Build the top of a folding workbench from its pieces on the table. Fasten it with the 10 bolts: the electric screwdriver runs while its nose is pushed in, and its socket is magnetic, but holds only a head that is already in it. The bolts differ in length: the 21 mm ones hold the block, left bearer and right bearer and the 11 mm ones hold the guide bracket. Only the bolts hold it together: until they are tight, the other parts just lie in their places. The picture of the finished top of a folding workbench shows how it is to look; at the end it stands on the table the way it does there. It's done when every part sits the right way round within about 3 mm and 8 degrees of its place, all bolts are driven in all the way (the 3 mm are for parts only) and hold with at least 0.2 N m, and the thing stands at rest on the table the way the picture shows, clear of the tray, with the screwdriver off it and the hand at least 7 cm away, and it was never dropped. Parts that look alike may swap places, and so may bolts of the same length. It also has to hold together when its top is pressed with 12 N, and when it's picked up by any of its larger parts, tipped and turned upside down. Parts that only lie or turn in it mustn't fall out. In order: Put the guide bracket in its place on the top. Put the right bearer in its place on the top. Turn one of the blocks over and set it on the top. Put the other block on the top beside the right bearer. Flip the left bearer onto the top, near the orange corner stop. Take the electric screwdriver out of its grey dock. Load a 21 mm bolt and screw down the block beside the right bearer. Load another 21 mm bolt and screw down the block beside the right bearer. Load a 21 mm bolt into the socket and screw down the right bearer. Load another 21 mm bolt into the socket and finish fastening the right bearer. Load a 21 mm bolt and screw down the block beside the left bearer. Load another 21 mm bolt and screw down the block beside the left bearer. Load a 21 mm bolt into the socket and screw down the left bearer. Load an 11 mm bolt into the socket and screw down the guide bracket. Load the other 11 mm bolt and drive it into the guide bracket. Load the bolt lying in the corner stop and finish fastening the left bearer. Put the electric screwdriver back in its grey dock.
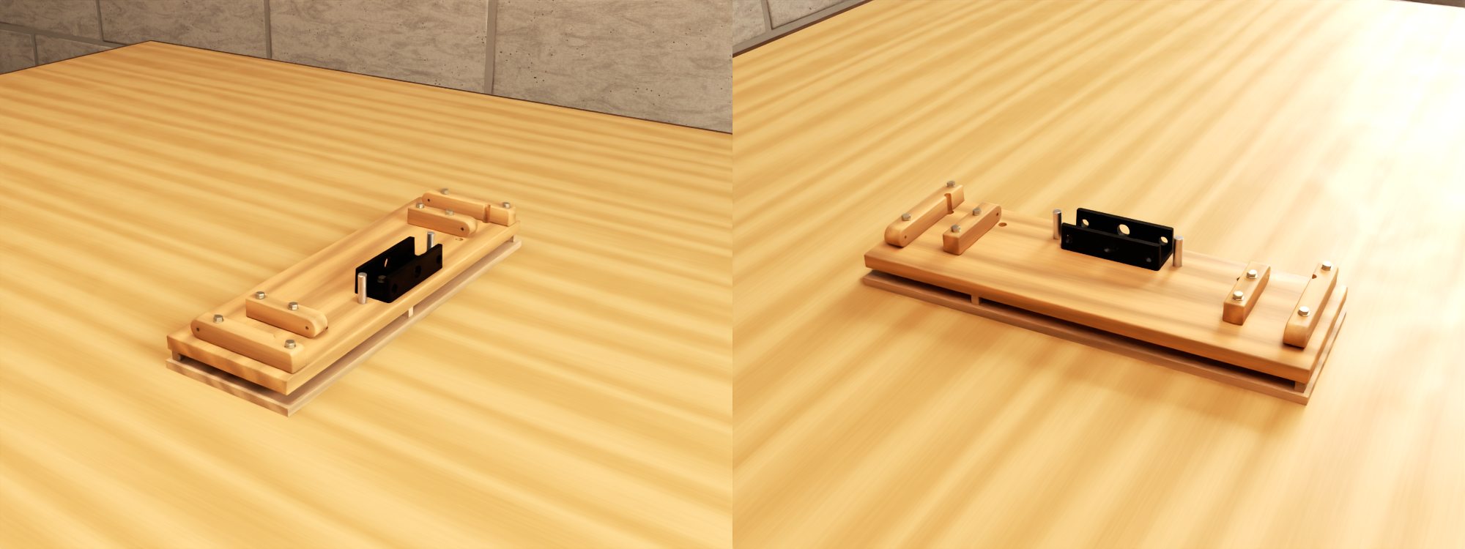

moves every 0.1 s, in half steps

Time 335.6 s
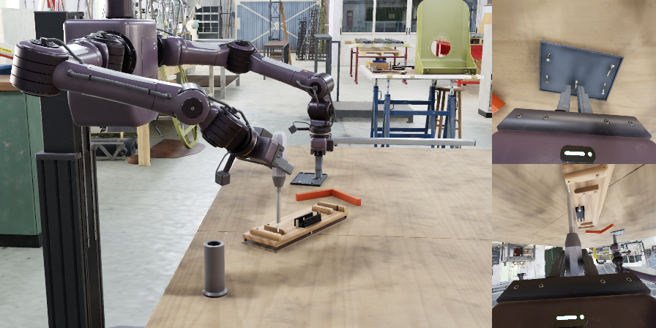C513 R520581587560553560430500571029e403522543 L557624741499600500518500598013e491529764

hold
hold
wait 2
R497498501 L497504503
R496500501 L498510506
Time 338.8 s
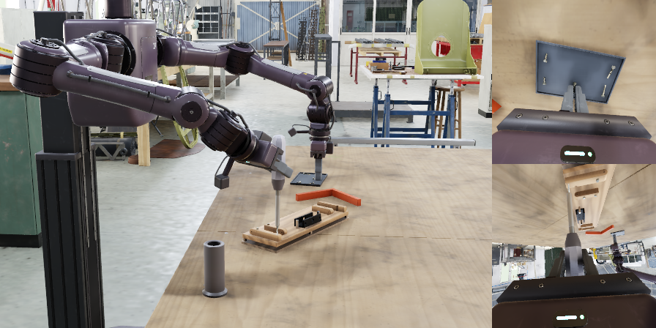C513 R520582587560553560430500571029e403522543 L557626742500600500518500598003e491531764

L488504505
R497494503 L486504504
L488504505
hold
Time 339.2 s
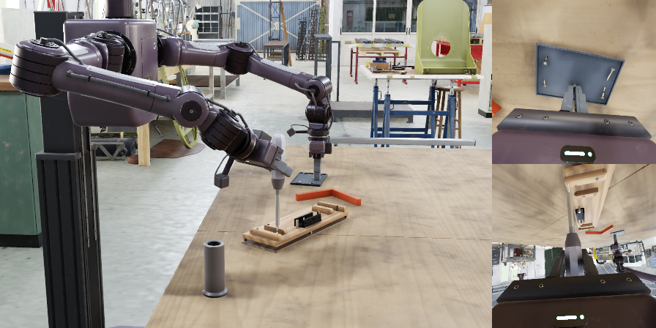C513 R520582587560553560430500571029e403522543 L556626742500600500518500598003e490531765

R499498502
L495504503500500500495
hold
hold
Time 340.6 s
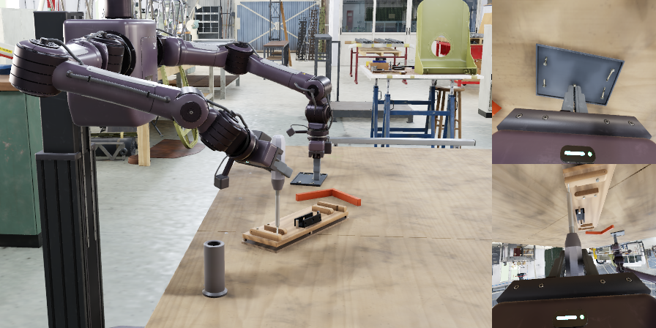C513 R520582587561553560430500571029e403522543 L555626742500600500518500598002e490531766

R499492504
hold
hold
R499498502
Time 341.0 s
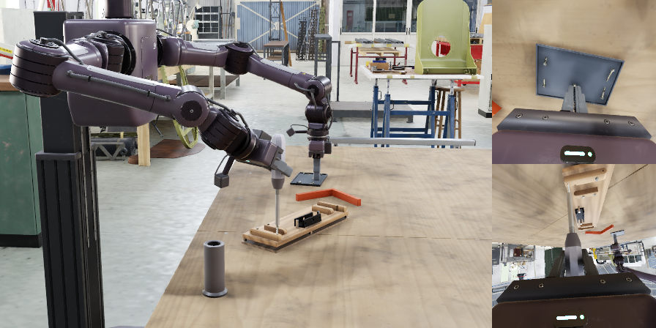C513 R520582587560553560430500571029e403522543 L555626742500600500518500598002e490531766

hold
R499500502
hold
R497500503
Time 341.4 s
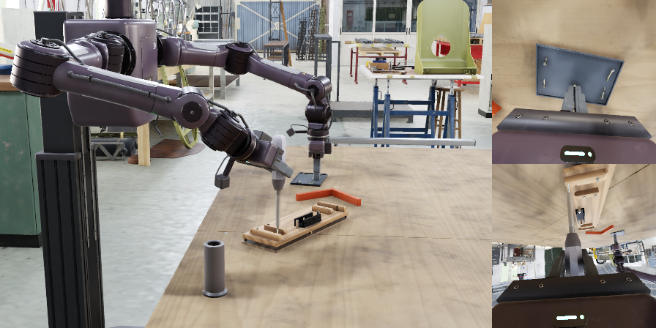C513 R520583587560553560430500571029e404522543 L555626742500600500518500598002e490531766

R497500503
hold
R499498502
hold
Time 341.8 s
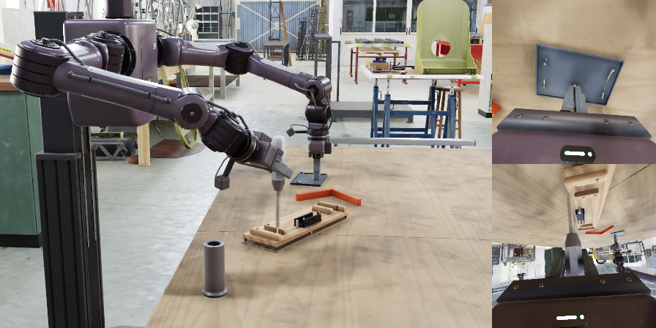C513 R520583587560553560430500571029e404522543 L555626742500600500518500598002e490531766

hold
hold
hold
hold
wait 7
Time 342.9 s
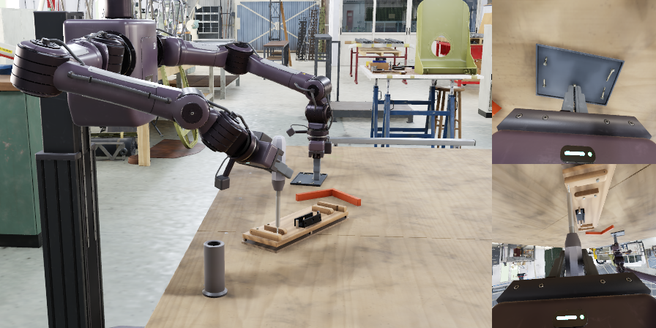C513 R520583587560553560430500571029e404522543 L555626742500600500518500598002e490531766

hold
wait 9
L495502503
R497504503 L495490503
R497510503 L496472499500504500500
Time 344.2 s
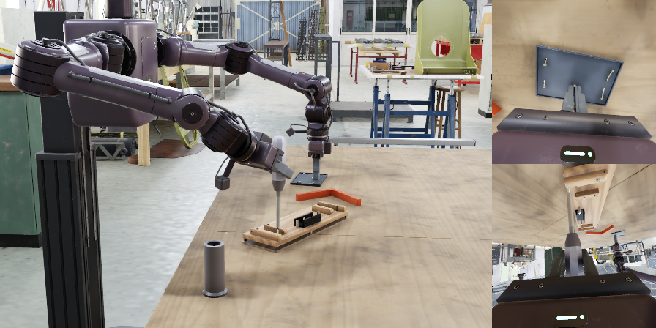C513 R520584587560553560430500571029e404522543 L555626742500600500518500598002e490530766

R496512501 L497456482495518496500
R494512500 L494452467490534493500
R494510500 L490462459485550487500
R492510500 L488474457482560484500
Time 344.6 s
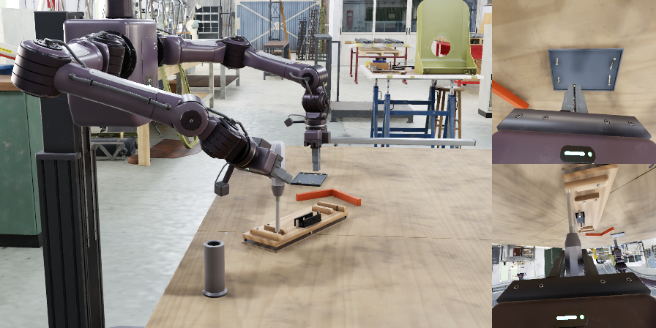C513 R520586587561552560430501571029e404522543 L554617735505600493542504590002e487526772

R494512500 L490484459483566480500e475490532
Re509500499 L493486462484568476500
L490488464487566473500
R494510500 L490490464489564469500
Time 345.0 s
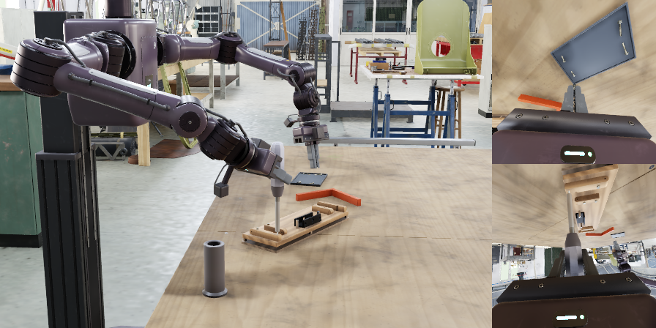C513 R520586587561552560430501571029e404522543 L552613727514596476582502557002e481523779

L487494467489564467500
L490490465490562465500
L490492464493562462500
R496510499 L490494464496560459500
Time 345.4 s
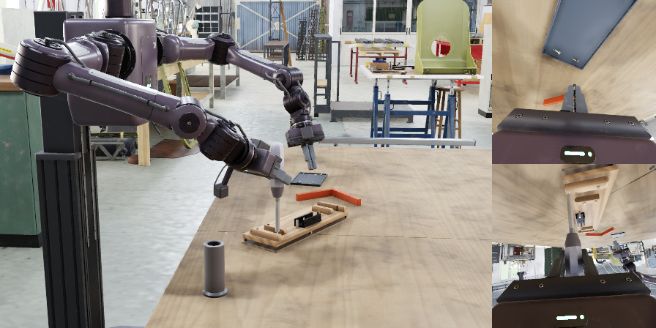C513 R520587587561552560430501571029e404522543 L550612720522590462597484518002e475524786

L488494463496558457500
L490494464497556455500
L492494464500556452500
R496510499 L492494466501554450500
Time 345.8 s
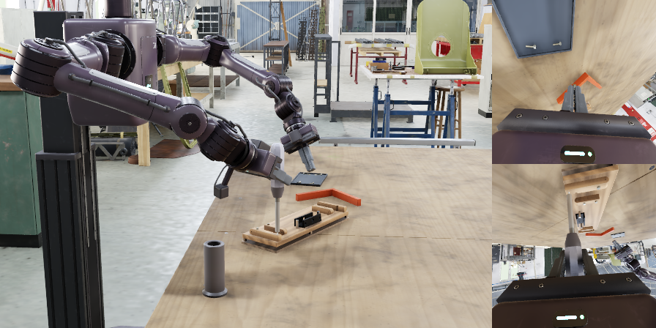C513 R520587587561552560430501571029e404522543 L548611710532578447581448472002e470526789

L490492464501550448500
L490492464503548444500
L488494463505546443500e496506501
Re506502500 L491492462506544441500
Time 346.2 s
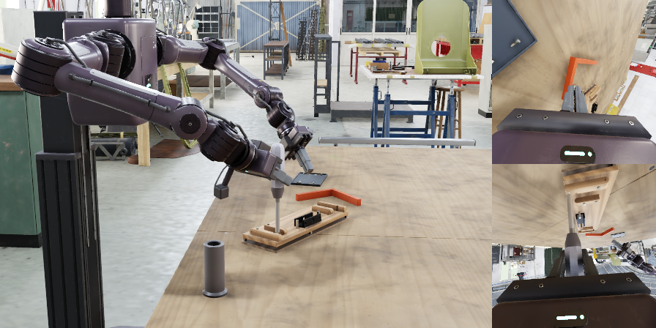C513 R520587587561552560430501571029e405521543 L546610702539565434538424447002e468528791

L491492460506542439500e506512495
L490494464508538440500
L493490462509534436500
L488498463509532436500
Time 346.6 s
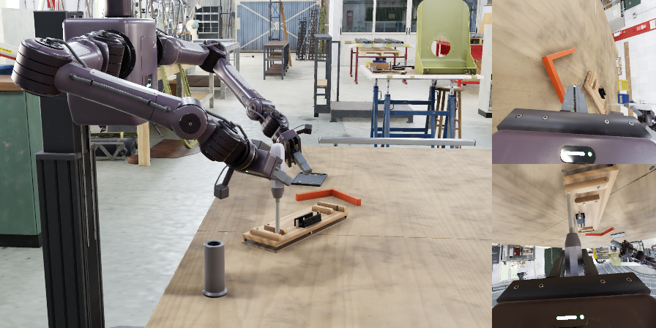C513 R520587587561552560430501571029e405522543 L544609693545548425482422439002e469531790

R496510501 L490494464510530434500
R494510500 L490494464510526432500
L490492464512522433500e522522477
R494510498 L488492463513520431500
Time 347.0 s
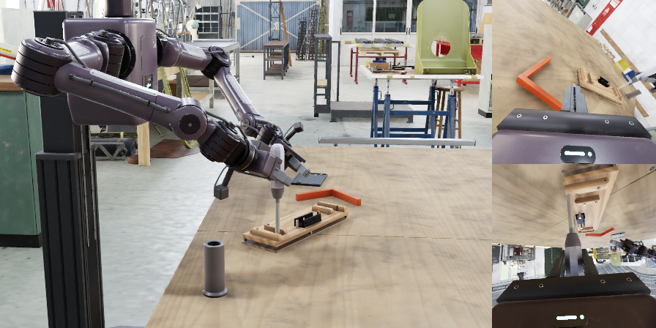C513 R520587587561552560430501571029e405522543 L542607685549530418436449443002e472536786

L487492460512518433500
L486492456511514436500
L489490453510508449500
R494510500 L489492453507504463500
